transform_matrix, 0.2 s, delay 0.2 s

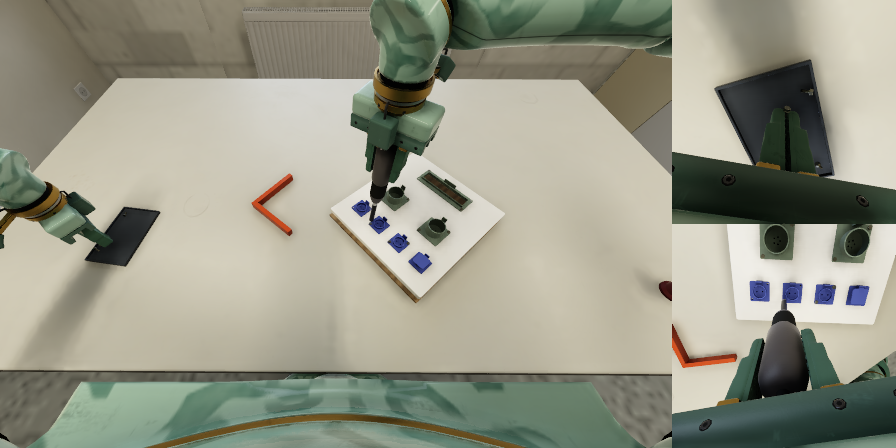R 469 -79 209, 0 0 -100, -57 -82 0, 34. L 430 516 32, -1 -2 -100, 61 79 -2, 2. Base. Head 0 58. Camera 174 0 507, 53 0 -85, 0 -100 0
right matrix: 0.820 -0.573 0.003 0.469 -0.573 -0.820 0.000 -0.079 0.003 -0.002 -1.000 0.209; gripper: 0.034
left matrix: -0.793 0.609 -0.007 0.430 0.609 0.793 -0.018 0.516 -0.005 -0.019 -1.000 0.032; gripper: 0.002
base: 0.000 0.000 0.000
head: 0.000 1.013

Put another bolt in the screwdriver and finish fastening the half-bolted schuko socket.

right matrix: 0.820 -0.573 0.004 0.469 -0.573 -0.820 0.000 -0.079 0.003 -0.002 -1.000 0.210; gripper: 0.000
left matrix: -0.356 0.930 -0.092 0.426 0.927 0.339 -0.160 0.464 -0.118 -0.143 -0.983 0.099; gripper: 0.000
